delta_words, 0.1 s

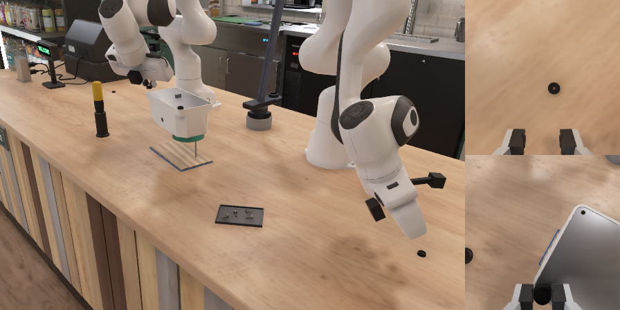R -259 320 1237, 20 85 49, 92 1 -40, 16. L 376 477 710, 50 87 0, 3 -2 -100, 30. Camera 547, 1 42 91, 100 -2 0

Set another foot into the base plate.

R right 0 tipaway 0 close 15 L right 35 down 17 near 11 tipaway 1 cw 2
